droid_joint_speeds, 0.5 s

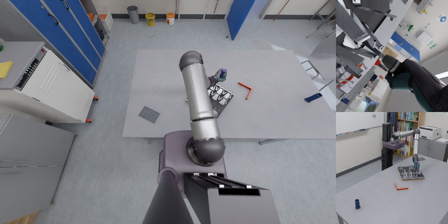R joints -10 74 -31 89 59 -48 -91, 620 -306 163, -1 -100 -8, 99 0 -10, 0, tips 35 63 103, 20 36 69, 6 36 69, -9 31 65, -22 30 63. Torso joints 743. Base. Camera 2 155 845, 41 1 -91, 1 -100 0

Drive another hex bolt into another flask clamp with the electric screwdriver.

[-0.03, -0.09, -0.02, 0.07, -0.01, 0.02, -0.02, 1.00, 0.000, 0.000, 0.000, -0.001, 0.000, 0.002, 0.000, 0.000, 0.000, 0.000, 0.000, 0.000, 0.000, 0.000, 0.000, 0.000, 0.000, 0.000, 0.000]
